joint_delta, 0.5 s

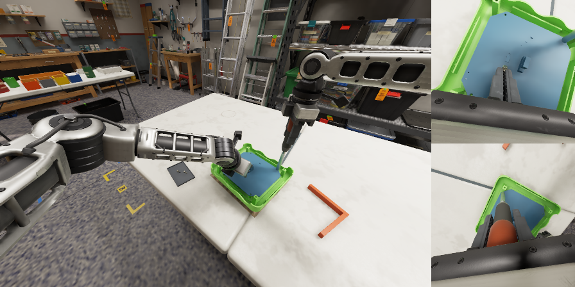R joints 116 50 -114 90 106 -86 141, 481 -288 205, 0 0 -100, -97 26 0, 35. L joints 87 2 -109 83 60 -45 -127, 490 -140 59, 41 -41 -81, -71 -70 0, 3. Torso joints 350. Base. Head -6 38. Camera 125 -9 476, 78 -8 -62, -10 -99 0

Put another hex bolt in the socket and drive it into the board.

R513498511490510477496466 L499499499498502500499502 B500500500 E500500
